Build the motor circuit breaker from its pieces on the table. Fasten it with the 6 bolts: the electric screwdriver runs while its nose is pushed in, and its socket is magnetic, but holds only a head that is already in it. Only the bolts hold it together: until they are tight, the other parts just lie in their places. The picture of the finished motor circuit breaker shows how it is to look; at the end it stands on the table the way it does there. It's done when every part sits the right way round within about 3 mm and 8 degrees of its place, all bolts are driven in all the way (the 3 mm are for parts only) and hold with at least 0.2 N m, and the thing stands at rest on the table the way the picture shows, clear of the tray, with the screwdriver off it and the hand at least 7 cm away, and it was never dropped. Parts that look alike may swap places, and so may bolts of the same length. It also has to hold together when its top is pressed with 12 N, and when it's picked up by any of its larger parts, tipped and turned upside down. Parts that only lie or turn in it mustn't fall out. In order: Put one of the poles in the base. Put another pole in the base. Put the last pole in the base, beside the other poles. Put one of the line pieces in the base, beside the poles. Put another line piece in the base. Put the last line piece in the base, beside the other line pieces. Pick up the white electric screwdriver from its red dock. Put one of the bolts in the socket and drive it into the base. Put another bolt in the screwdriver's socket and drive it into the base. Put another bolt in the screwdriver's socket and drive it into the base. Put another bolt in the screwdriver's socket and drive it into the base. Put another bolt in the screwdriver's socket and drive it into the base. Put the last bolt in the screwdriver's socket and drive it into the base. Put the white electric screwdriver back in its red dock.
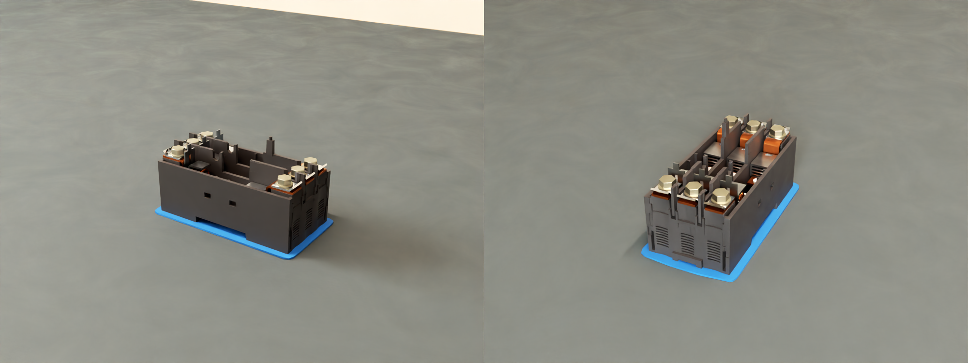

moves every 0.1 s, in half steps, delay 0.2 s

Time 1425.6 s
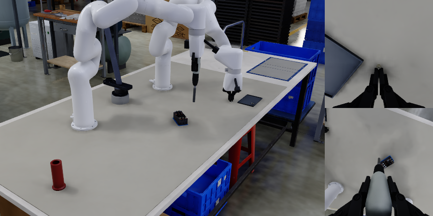C525 R542630648503600500468501405036e436564623 L601696709500600500400500491003e533566744

L502466501
L502468501
L501474498
L499484497
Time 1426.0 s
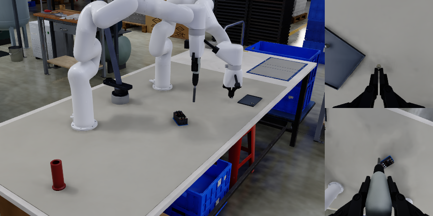C525 R542630648503600500468501405036e436564623 L601690709500600500400500491003e529564746

hold
L500498500
hold
hold
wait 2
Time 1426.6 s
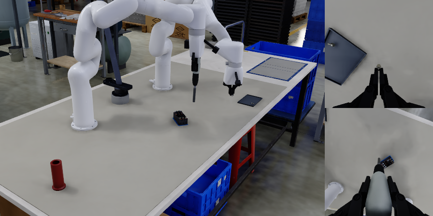C525 R542630648503600500468501405036e436564623 L601687709500600500400500491003e527563747

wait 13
L496498495497502501500
L491494488494506503500
L479488475487512507500
L470484463480518512500
L454480450473524517500
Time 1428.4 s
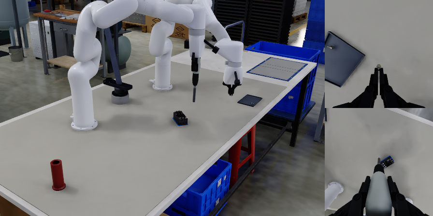C525 R542630648503600500468501405036e436564623 L600686707498600497400498494003e526563747

L444476440464530521500
L436474429458534523500
L430478428456536526500
L426480423455538528500
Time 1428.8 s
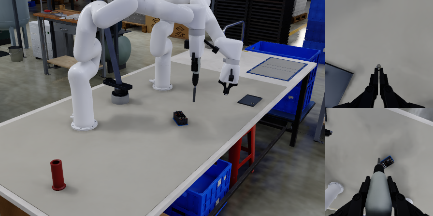C525 R542630648503600500468501405036e436564623 L589682696483596477402487515003e523562749

L426488423455538528500
L425494421453538529500
L423500420453540529500
L427506424453538527500
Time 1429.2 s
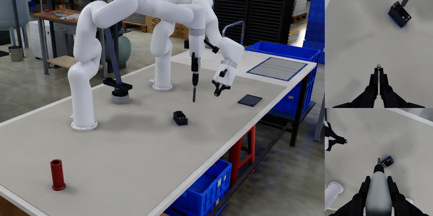C525 R542630648503600500468501405036e436564623 L574678679457579457414479547003e527563748

L426512423453538527500
L431518431456536526500
L436520433459534526500
L441522441464530524500
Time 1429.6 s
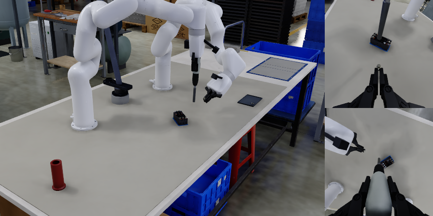C525 R542630648503600500468501405036e436564623 L558679663430552451436485575003e541571743

L452518454473524517500
L470514468478516511500
L477510479486512509500
L492506489494506503500
